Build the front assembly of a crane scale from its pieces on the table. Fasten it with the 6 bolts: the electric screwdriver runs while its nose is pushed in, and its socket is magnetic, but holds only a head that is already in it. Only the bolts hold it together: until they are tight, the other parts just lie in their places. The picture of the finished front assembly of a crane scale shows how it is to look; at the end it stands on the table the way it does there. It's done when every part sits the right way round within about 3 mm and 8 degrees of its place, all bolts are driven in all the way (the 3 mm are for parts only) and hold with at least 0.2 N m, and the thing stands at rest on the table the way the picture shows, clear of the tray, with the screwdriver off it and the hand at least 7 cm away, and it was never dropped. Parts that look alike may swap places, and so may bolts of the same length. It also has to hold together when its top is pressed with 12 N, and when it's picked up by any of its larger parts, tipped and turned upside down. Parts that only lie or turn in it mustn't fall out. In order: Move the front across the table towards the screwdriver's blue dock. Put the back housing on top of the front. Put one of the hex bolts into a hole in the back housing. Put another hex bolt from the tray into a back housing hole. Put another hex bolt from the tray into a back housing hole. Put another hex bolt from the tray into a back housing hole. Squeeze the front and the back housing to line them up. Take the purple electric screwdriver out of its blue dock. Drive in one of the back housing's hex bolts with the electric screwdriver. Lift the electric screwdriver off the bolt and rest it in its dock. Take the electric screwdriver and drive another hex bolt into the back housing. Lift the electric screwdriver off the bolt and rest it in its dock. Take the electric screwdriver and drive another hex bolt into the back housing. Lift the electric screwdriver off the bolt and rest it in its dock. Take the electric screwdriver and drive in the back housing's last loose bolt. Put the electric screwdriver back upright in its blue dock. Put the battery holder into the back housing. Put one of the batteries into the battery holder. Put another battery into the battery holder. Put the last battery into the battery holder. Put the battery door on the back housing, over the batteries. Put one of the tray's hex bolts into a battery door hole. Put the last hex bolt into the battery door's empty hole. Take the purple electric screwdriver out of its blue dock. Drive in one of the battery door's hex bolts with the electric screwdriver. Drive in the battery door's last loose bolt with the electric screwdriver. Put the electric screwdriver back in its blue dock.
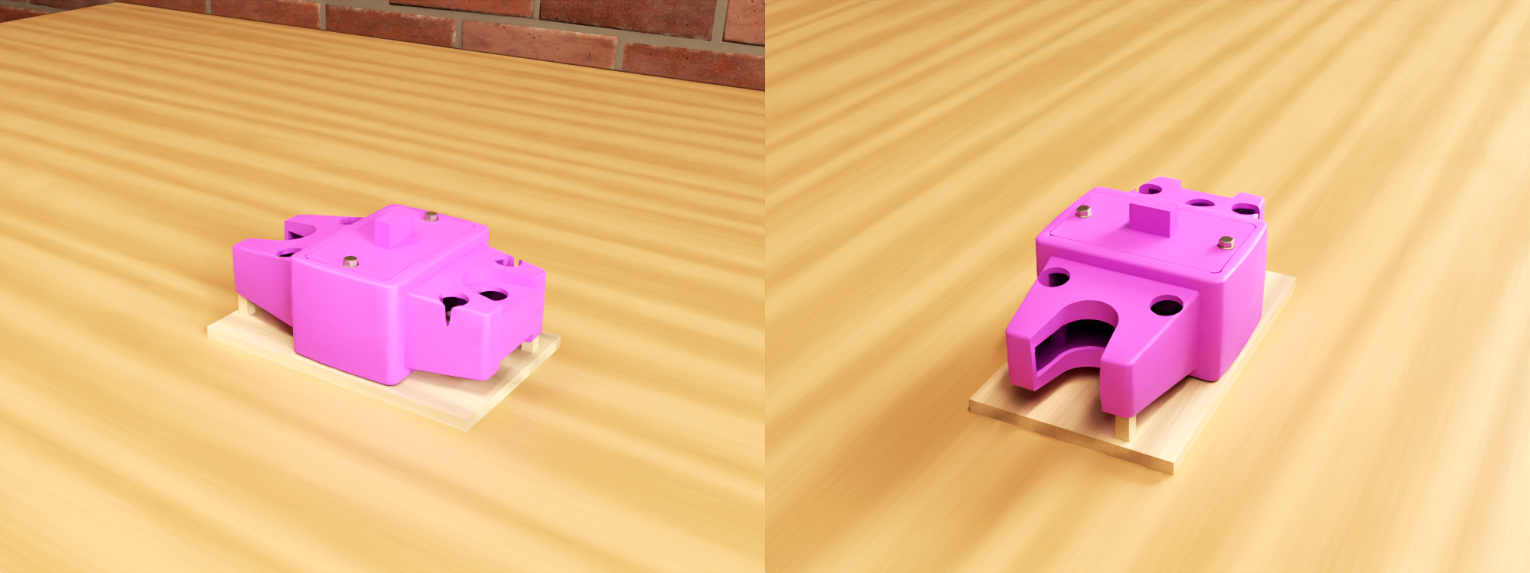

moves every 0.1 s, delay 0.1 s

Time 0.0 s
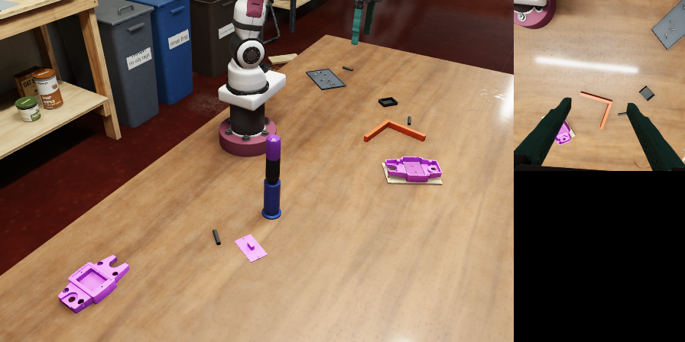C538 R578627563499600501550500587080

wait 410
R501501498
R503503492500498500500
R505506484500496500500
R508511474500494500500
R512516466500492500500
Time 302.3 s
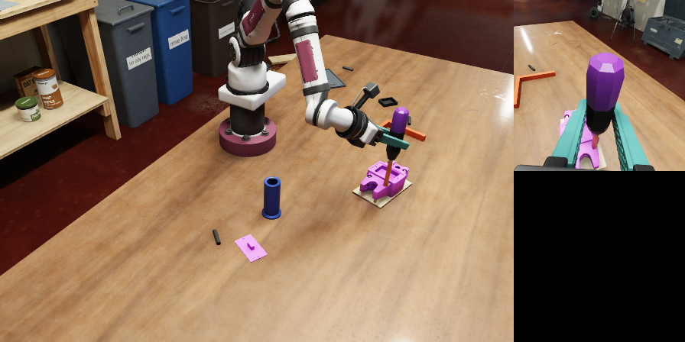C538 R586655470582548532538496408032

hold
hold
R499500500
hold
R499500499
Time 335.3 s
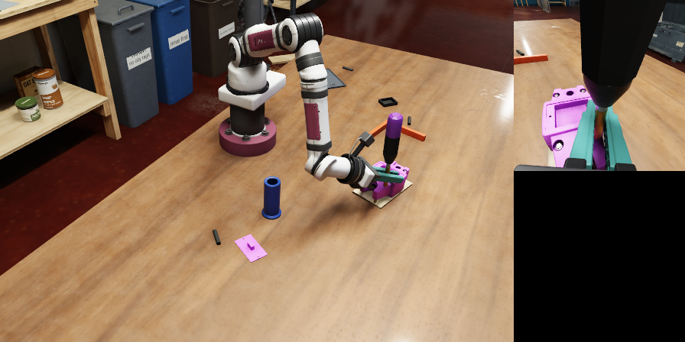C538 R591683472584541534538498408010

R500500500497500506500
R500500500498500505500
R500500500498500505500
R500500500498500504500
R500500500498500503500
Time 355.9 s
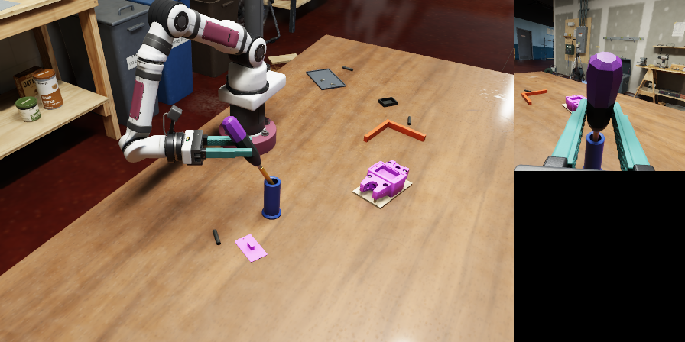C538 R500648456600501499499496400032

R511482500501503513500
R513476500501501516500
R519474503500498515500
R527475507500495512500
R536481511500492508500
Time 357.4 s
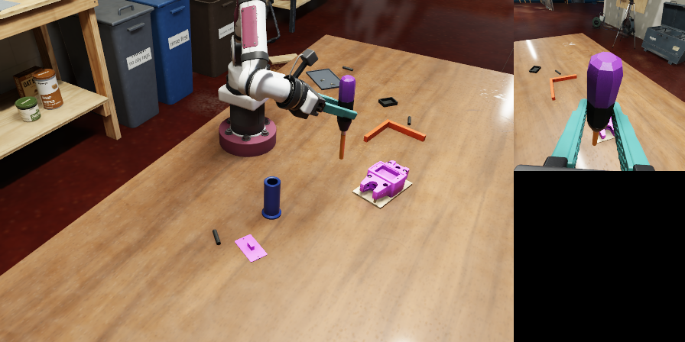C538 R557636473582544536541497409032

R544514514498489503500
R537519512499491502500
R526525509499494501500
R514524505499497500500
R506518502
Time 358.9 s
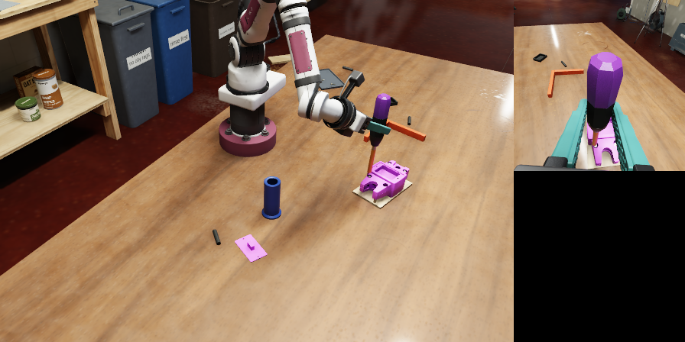C538 R577651480573549547556497417032

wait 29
R501502499
R501504498
R500504499
R500504500
hold
hold
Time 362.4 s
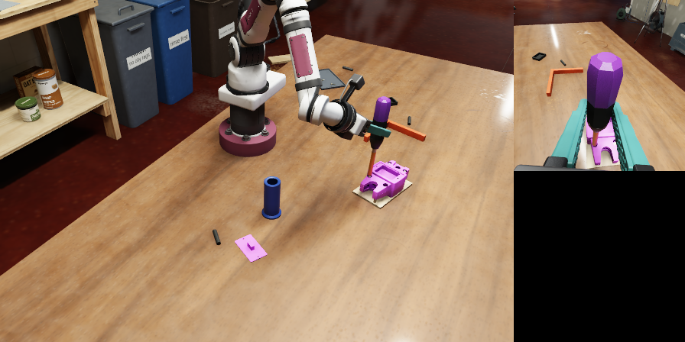C538 R577653480573549547556497417032

hold
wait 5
R500500499
R500502499
R499504499
R499503500
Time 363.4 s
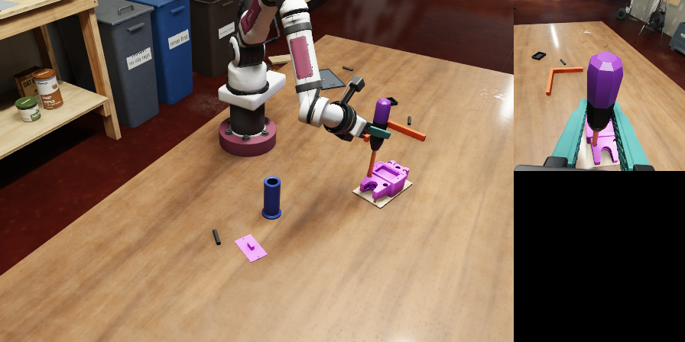C538 R577654479573549548556497417032

R500501500
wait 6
R500502500
hold
R500502501
hold
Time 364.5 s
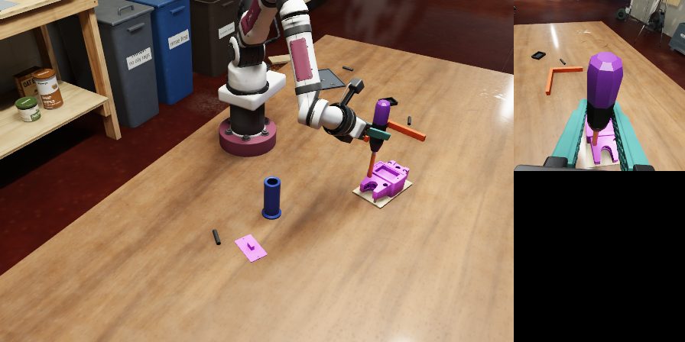C538 R577654479573549548556497417032

hold
R499501500
R499501499
R500502499
R501502499
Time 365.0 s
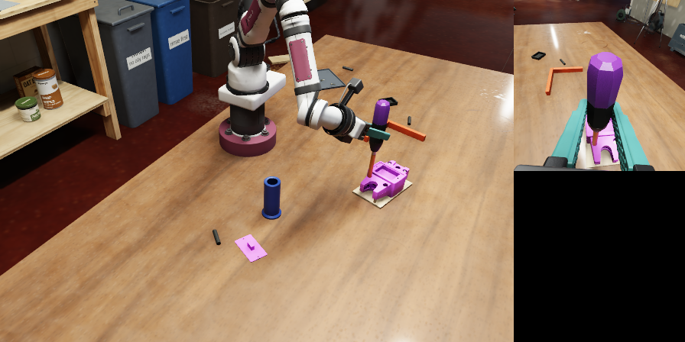C538 R577654479574548548556497417032

R501502500
R501501501
R501501502
R499500502
R498500501
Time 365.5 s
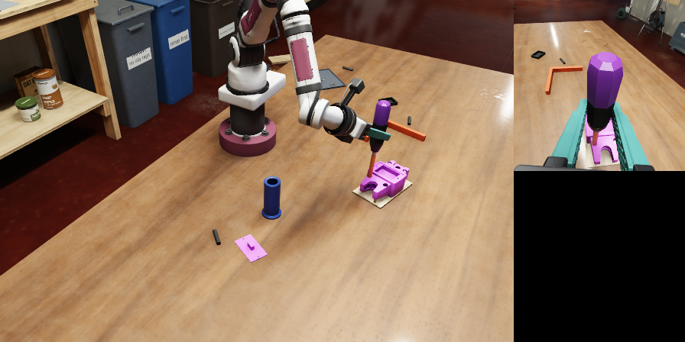C538 R577654479573549547556496417032

R499500499
hold
hold
R500500500
hold
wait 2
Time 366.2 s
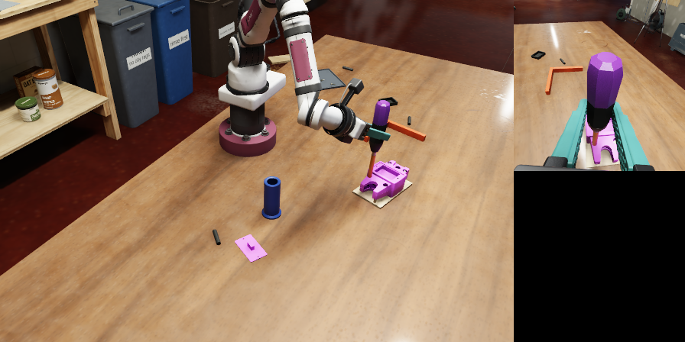C538 R577654479573549547556496417032

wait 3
R500502500
R500504500
R500505500
R500505500
R500504500
R500505500
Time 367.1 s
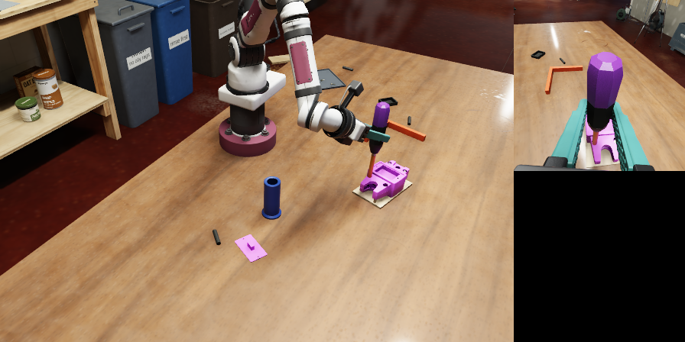C538 R577655479573548548556497417032

R500506501
R500506501
R500507501
hold
hold
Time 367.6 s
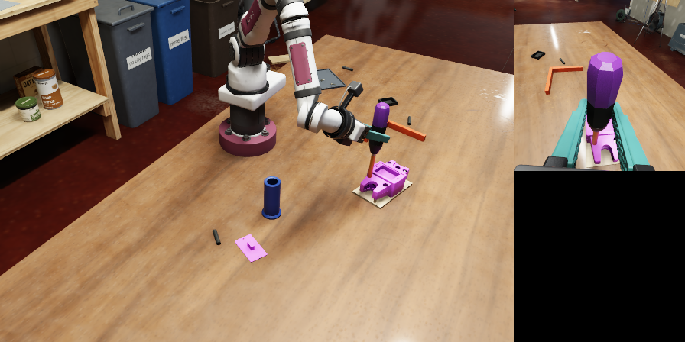C538 R577656479574548548556497417032

hold
R501507501
hold
R500507501
hold
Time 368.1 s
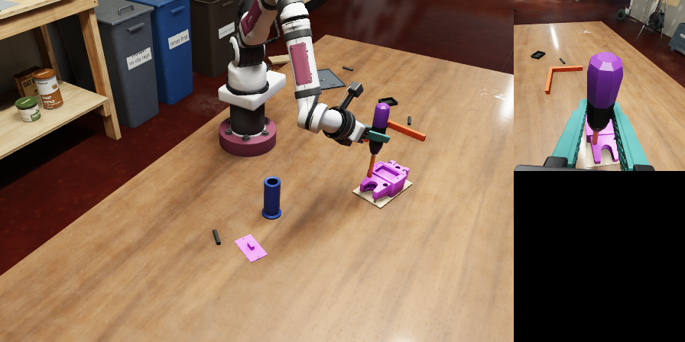C538 R577656479574548548556497417032

hold
R501507501
R500508501
hold
hold
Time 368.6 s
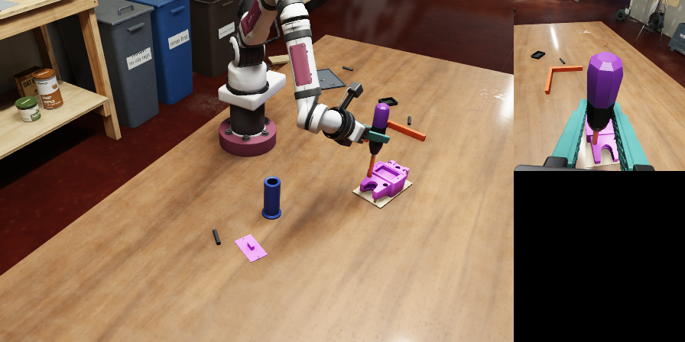C538 R577656479574548548556497417032

hold
hold
R501507501
hold
hold
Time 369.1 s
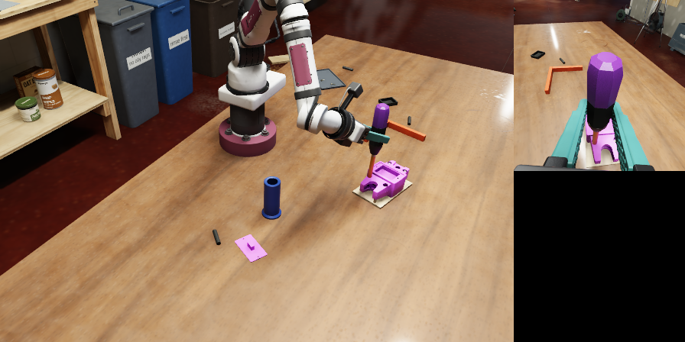C538 R577656479574548548556497417032

R500507501
hold
R500508501
hold
R500507501
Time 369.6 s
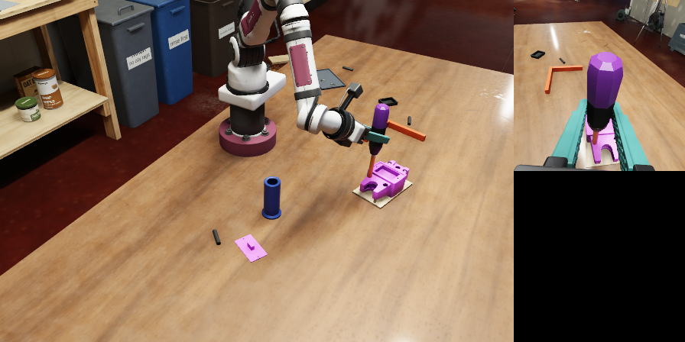C538 R577656479574548548556497417032

hold
R501507501
hold
hold
R500507501
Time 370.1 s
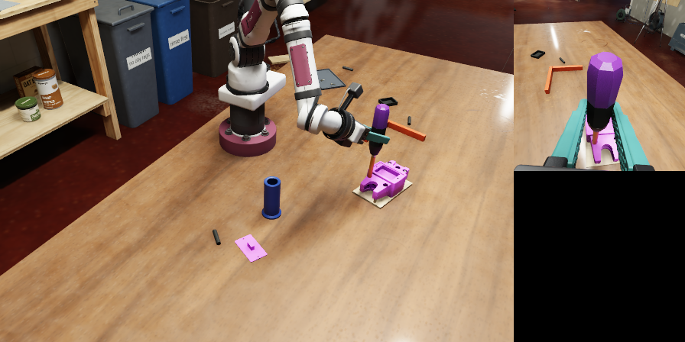C538 R577657479574548548556497417032

hold
hold
hold
R500507501
hold
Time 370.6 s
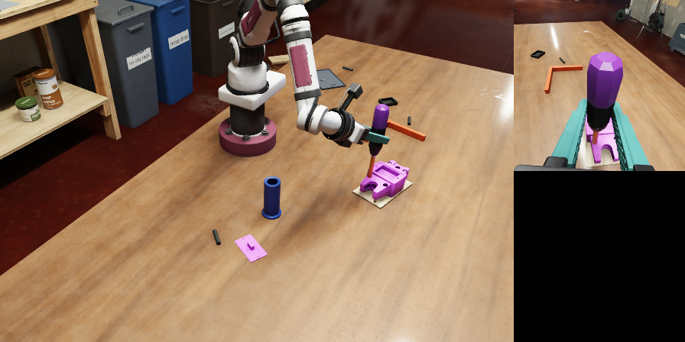C538 R577657479574548548556497417032

hold
R501507501
hold
hold
R500508501
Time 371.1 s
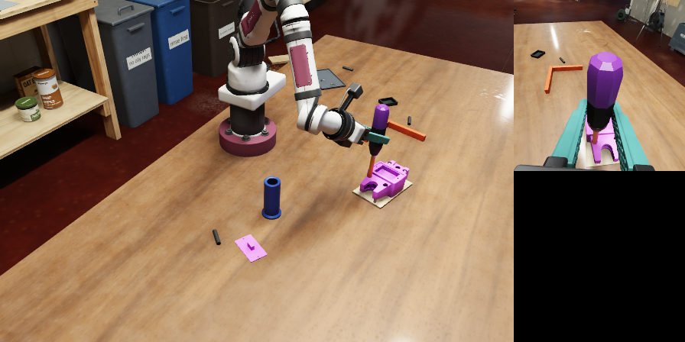C538 R577657479574548548556497417032

hold
hold
R501507501
hold
hold
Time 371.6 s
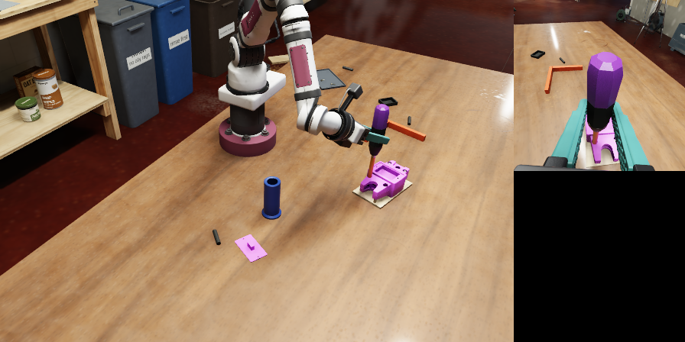C538 R577657479574548548556497417032

R500508501
hold
hold
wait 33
R501506501
R500501501
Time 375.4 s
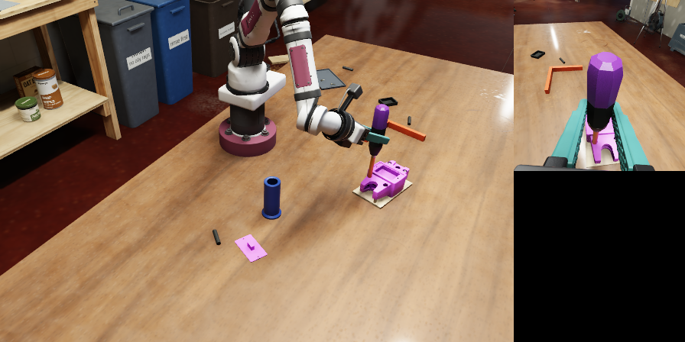C538 R577657479574548548556497417032

R500497501
R499496501500500500500
R498497500501500499500
R497498499502500498500
R497498497502500498500
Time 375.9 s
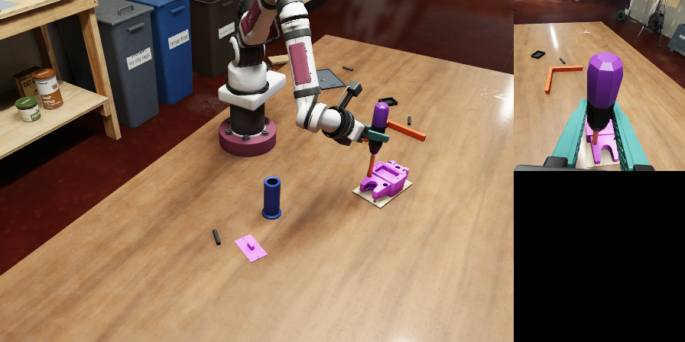C538 R577656479574548548556496417032

R497499497501500498500
R498499498501500498500
hold
R500499500500500499518
hold
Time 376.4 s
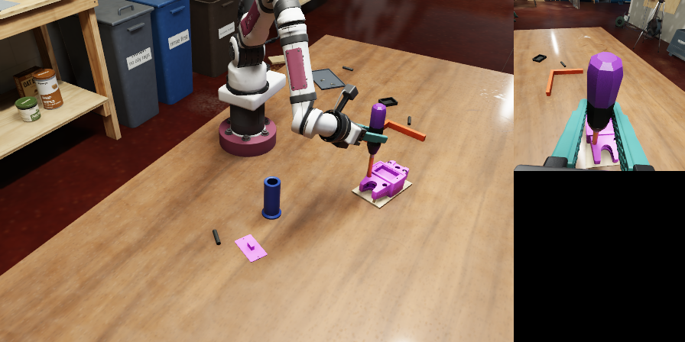C538 R575655478575544549556497417032

hold
hold
hold
hold
hold
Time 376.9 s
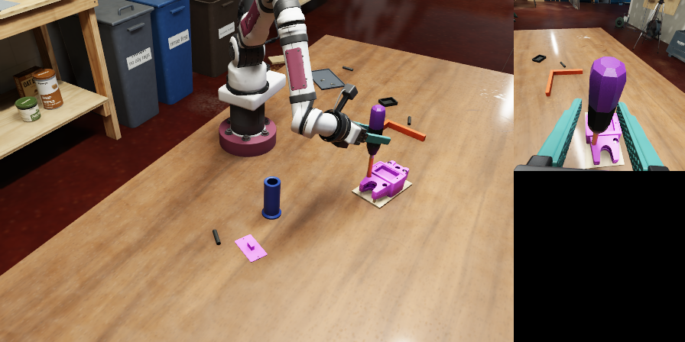C538 R576655478576544549556496417050

hold
hold
hold
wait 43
R501503500
R502508501
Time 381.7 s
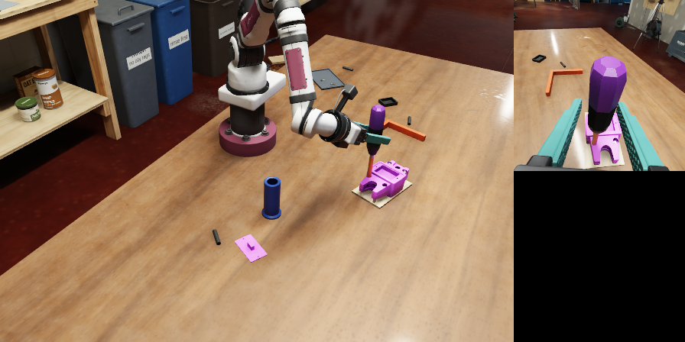C538 R576656478576544549556496417050

R504514503501500500500
R507522504
R509529505501500500500
R510534506501500499500
R509536506
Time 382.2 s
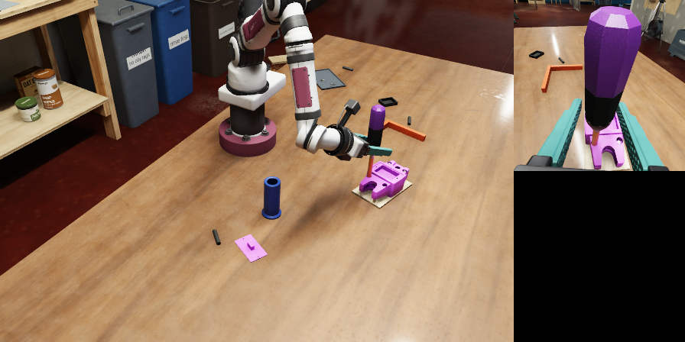C538 R579666480576542550556497417050

R507532505
R505526504
R503518503
R502511502
hold
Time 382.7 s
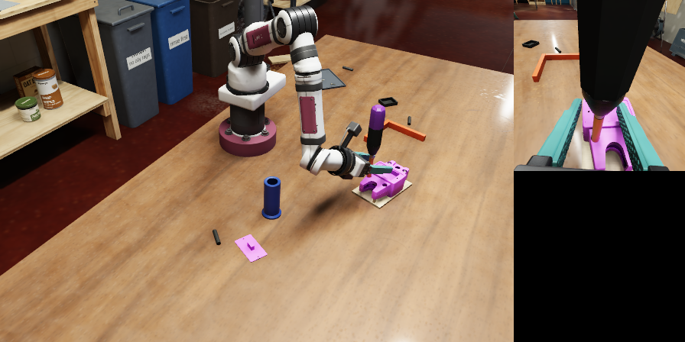C538 R582680483576541550556497417050

hold
hold
R500500499501500500465
hold
R500500500500500500500
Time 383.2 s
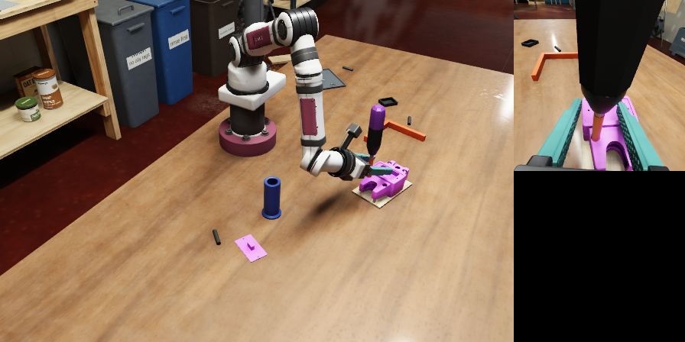C538 R582681482576541550556498417050

hold
hold
hold
R500501500
R500505500
R501506500500500500485
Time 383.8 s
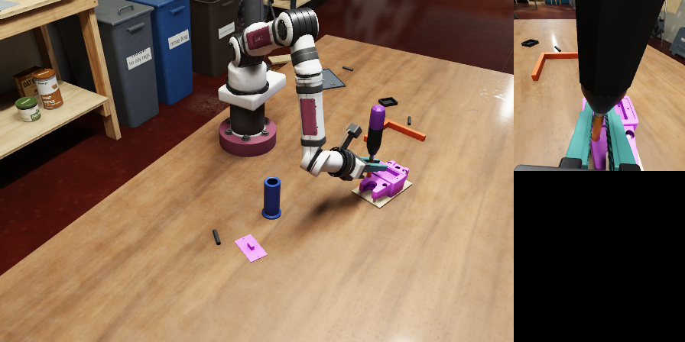C538 R582681483576541550556498417015

hold
hold
hold
hold
hold
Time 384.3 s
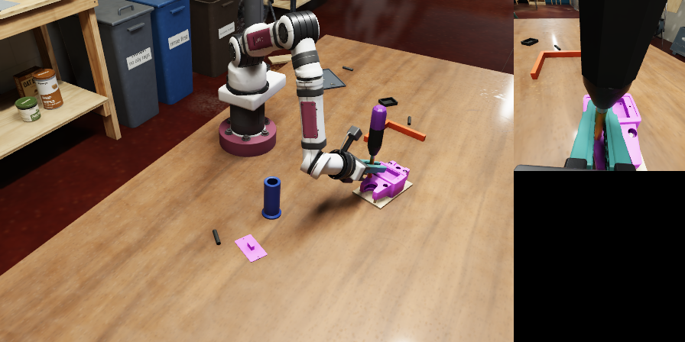C538 R583682483576541550556498417009

hold
hold
hold
hold
hold
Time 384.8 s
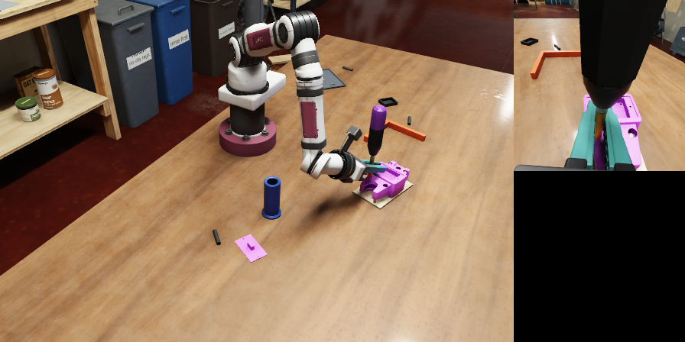C538 R583682483576541550556498417009

R500500500499500502500
R500500500498500504500
R500500500496500503500
R500500500497500504500
R500499500497500505500
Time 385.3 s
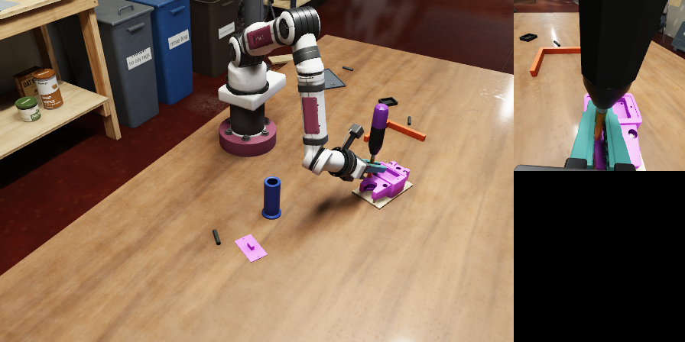C538 R583683483574546549556497417009

R500499500496500505500
R500499500497500505500
R500498500498500504500
R500498500498500502500
R500497500498500501500
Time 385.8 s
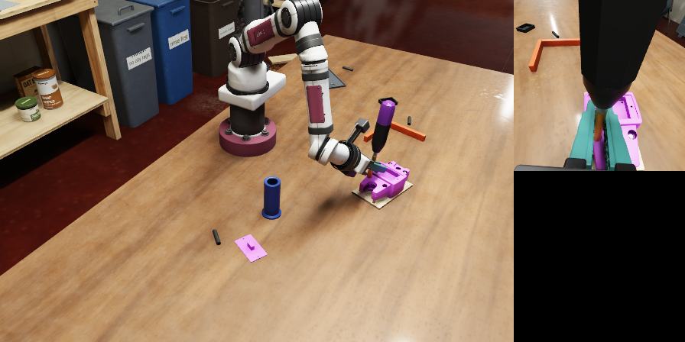C538 R583683483570554546556498417010

R500493500
R501488500
R501484501
R501484501
R500487500
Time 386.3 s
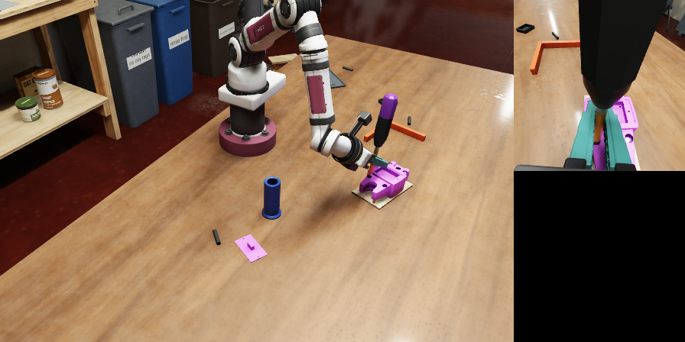C538 R583678483569556545556497417010

R500492500501500500500
R500496500
hold
hold
hold
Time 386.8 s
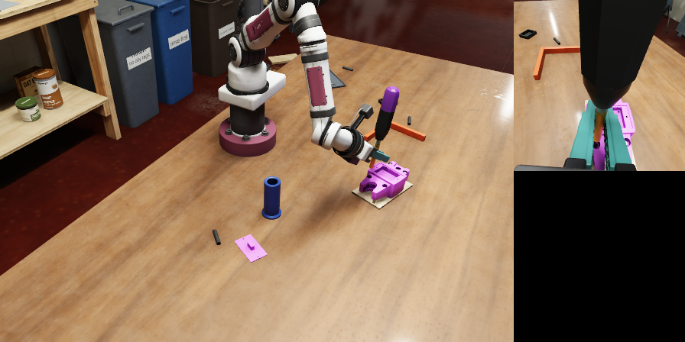C538 R583675483569556546556498417010

hold
hold
hold
hold
hold
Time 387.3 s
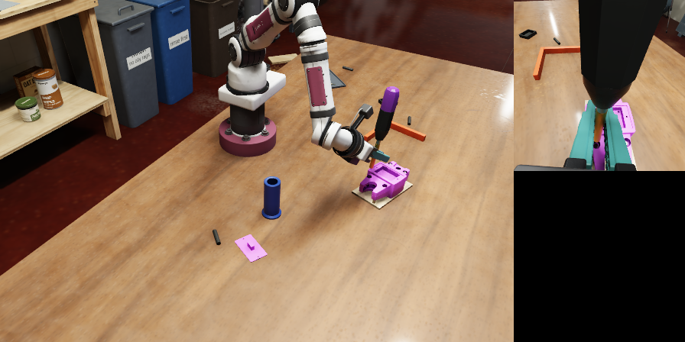C538 R583675483569556546556498417010

hold
hold
hold
hold
hold
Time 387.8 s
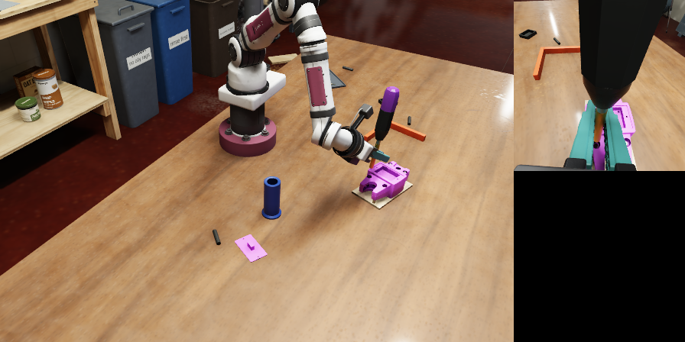C538 R583675483569556546556498417010

hold
hold
hold
hold
hold
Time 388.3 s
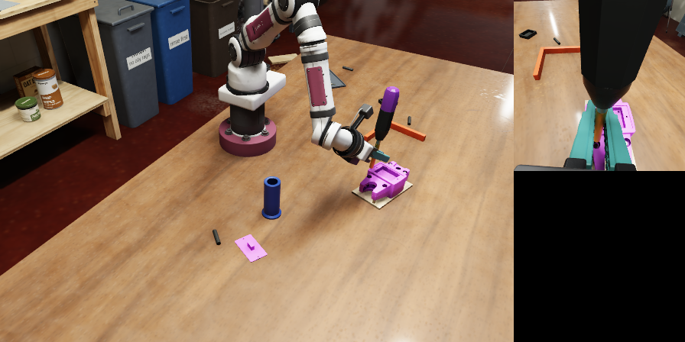C538 R583675483569556546556498417010

hold
hold
hold
hold
hold
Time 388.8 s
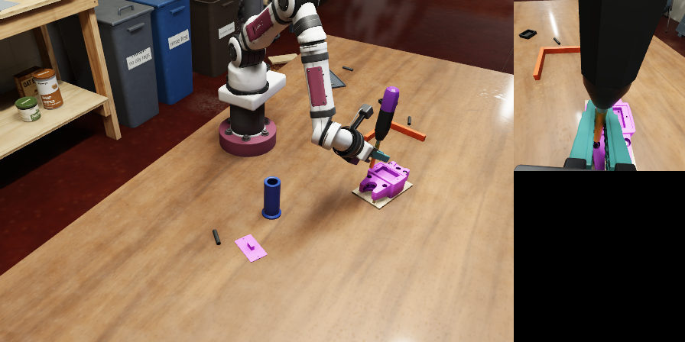C538 R583675483569556546556498417010

hold
hold
hold
hold
hold
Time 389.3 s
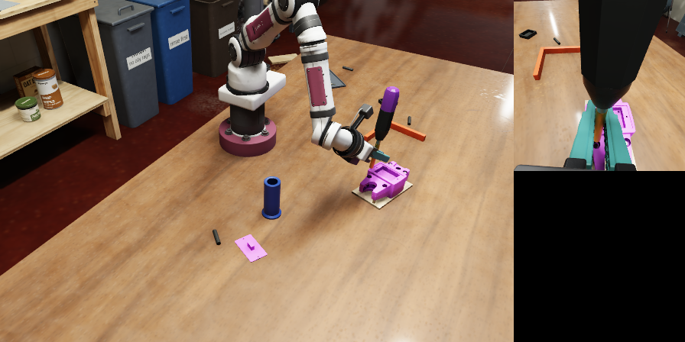C538 R583675483569556546556498417010

hold
hold
hold
hold
hold
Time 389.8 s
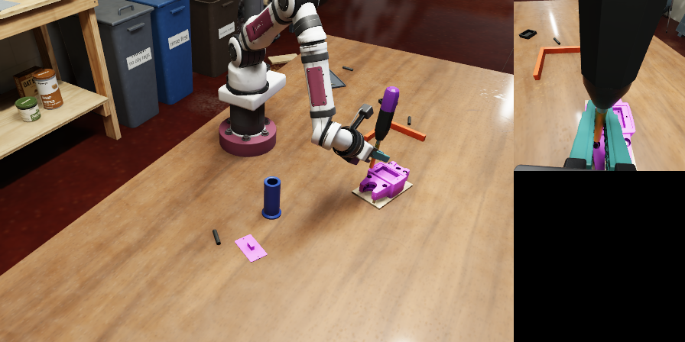C538 R583675483569556546556498417010

hold
hold
hold
hold
hold
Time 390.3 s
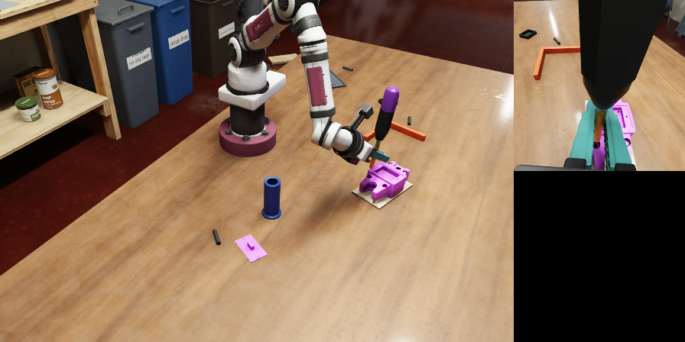C538 R583675483569556546556498417010

hold
hold
hold
hold
hold
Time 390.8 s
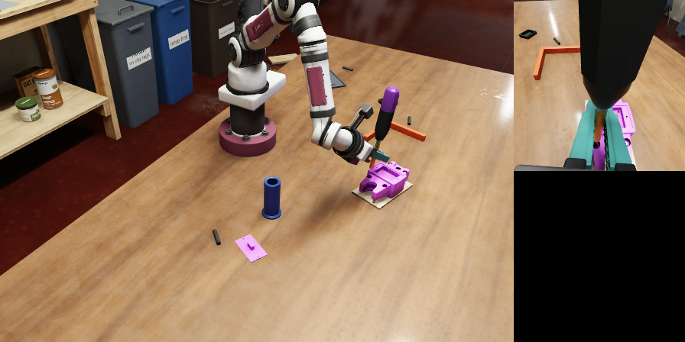C538 R583675483569556546556498417010

hold
hold
hold
hold
hold
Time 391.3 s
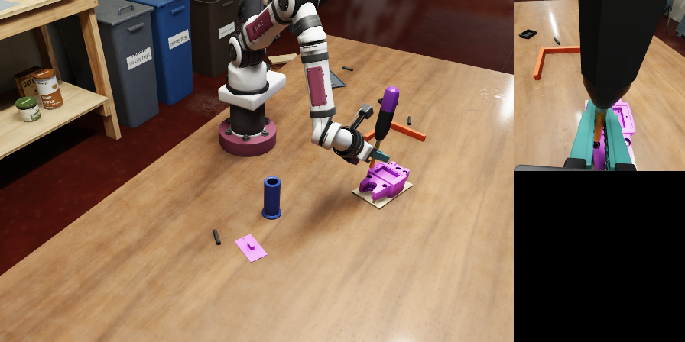C538 R583675483569556546556498417010

hold
hold
hold
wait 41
R498497499
R495491498500501500500
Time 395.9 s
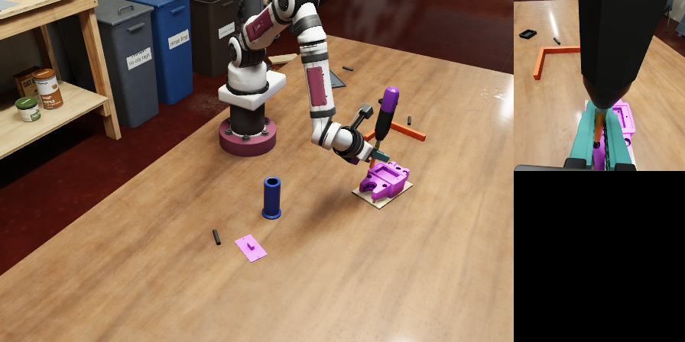C538 R583675483569556546556498417010

R487486494500504500500
R476483489501507499500
R465482485502509498500
R458481481501511497500
R455482479501513498500
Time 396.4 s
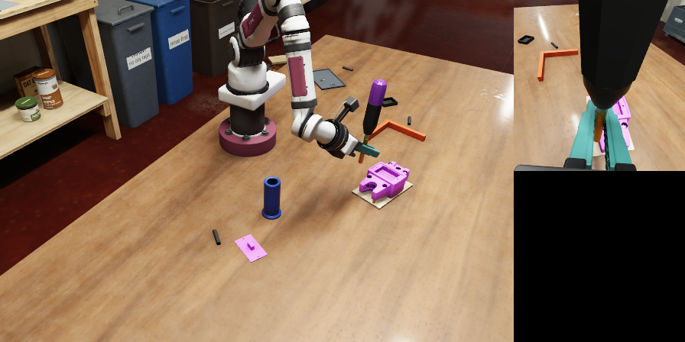C538 R573668479575554539548497412010

R453485479502513498500
R452489479501513498500
R451491479501513498500
R451493478501513498500
R451495478500513498500
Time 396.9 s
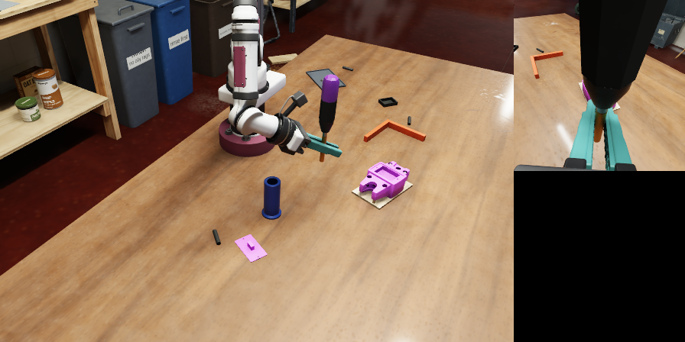C538 R547660468586548520524497403010

R450499478500514498500
R450502478500514498500
R459507481500511496500
R476514488500507492500
R491518495500503489500
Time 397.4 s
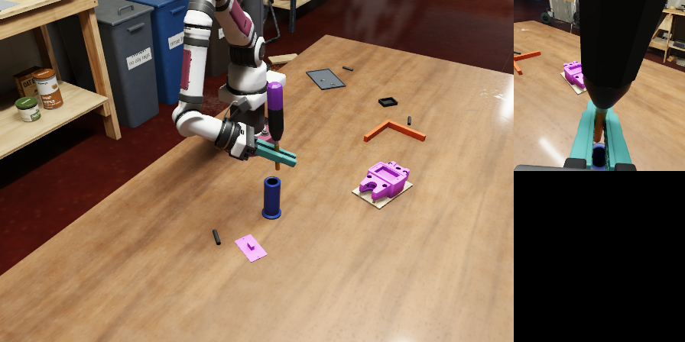C538 R521660457591541499500496400010

R498517499500501488500
R499513500500500488500
R499509500499501488500
R499506500499501489500
R499504500500500489500
